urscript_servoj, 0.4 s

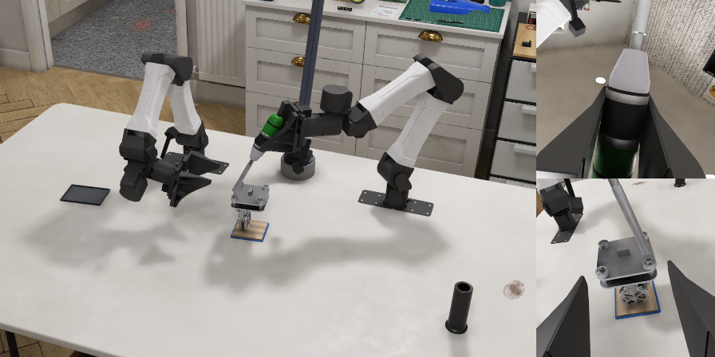R joints 0 20 114 71 14 64, 339 -123 165, -11 97 -22, 99 11 1, 75. L joints 49 -26 145 -35 88 0, 313 -1 256, 63 -77 10, 78 63 0, 35. Camera 1810 527 1150, -80 -27 -53, -33 94 2
servoj([0.0071, 0.3508, 1.9816, 1.2368, 0.2466, 1.1255]) # right
rq_move(2) # right
servoj([0.8594, -0.4614, 2.5382, -0.6076, 1.5400, 0.0072]) # left
rq_move(134) # left

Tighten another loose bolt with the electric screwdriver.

servoj([0.8391, -0.4683, 2.3912, -0.3122, 1.5446, 0.0037]) # left
rq_move(168) # left
